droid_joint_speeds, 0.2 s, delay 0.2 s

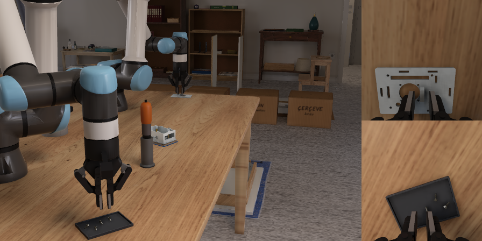R joints -43 11 121 132 90 17, 496 -641 76, 0 1 -100, -87 -50 0, 12. L joints -74 8 134 141 90 -159, 298 771 36, 0 1 -100, -100 -8 0, 18. Camera 911 -1527 524, -25 93 -27, 97 26 0

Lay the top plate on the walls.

[0.00, 0.00, 0.00, 0.00, 0.00, 0.00, 0.86, 0.00, 0.02, 0.00, 0.02, 0.00, 0.00, 0.79]
